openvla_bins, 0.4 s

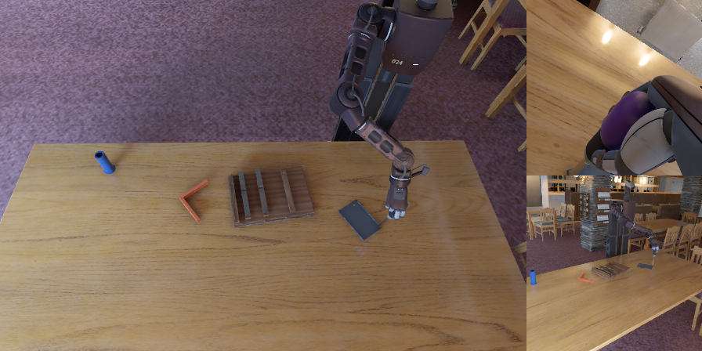R 465 123 1136, 13 53 84, -18 84 -50, 23, tips 12 21 104, 19 56 105, 5 57 104, -9 36 47, -18 35 42. Base. Camera 1180, 2 -52 -85

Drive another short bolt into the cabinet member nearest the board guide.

123 125 122 125 133 125 25 128 128 128 128 128 128 128 128 128 128 128 128 128 128 128 128 128 128
